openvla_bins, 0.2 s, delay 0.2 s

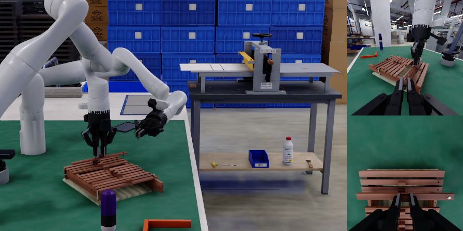R -257 120 1844, -1 97 24, 81 -13 57, 17. L -123 64 1976, -44 38 -81, -90 -16 41, 6. Camera 669, 0 -97 -24

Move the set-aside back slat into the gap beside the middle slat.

132 131 120 128 128 127 33 128 128 128 128 128 128 15
